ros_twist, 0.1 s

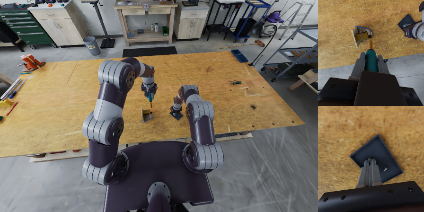R 487 -212 15, 0 0 -100, 20 -98 0, 2. L 488 7 318, -1 0 -100, -37 -93 0, 29. Base. Camera 14 -8 927, 54 -5 -84, -10 -99 0

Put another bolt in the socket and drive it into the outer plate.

right_twist: {linear: {x: 0.000, y: -0.002, z: 0.015}, angular: {x: 0.00, y: 0.00, z: 0.00}}
right_gripper: {position: 0.001}
left_twist: {linear: {x: 0.000, y: 0.000, z: 0.000}, angular: {x: 0.00, y: 0.00, z: 0.00}}
left_gripper: {position: 0.000}
cmd_vel: {linear: {x: 0.000, y: 0.000}, angular: {z: 0.00}}
